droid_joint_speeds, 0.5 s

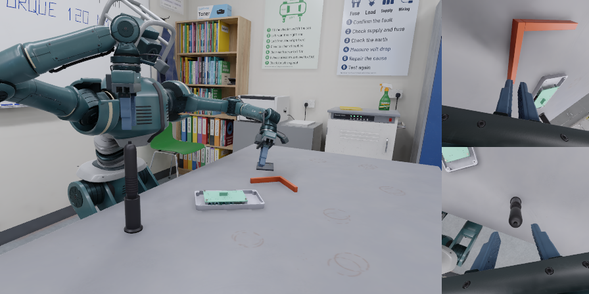R joints 139 73 -107 117 -63 110 12, 329 -328 279, 0 0 -100, 58 -81 -1, 52. L joints 77 64 -82 99 -68 65 62, 470 225 71, 6 -56 -82, 54 -68 50, 10. Torso joints 278. Base. Camera 856 -839 379, -46 86 -22, 88 48 2

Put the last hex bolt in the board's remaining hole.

[0.00, 0.00, 0.00, 0.00, 0.00, 0.00, 0.00, 0.53, 0.15, 0.29, -0.10, 0.07, -0.27, 0.27, 1.53, 0.91, -0.001, 0.000, 0.000, 0.000]
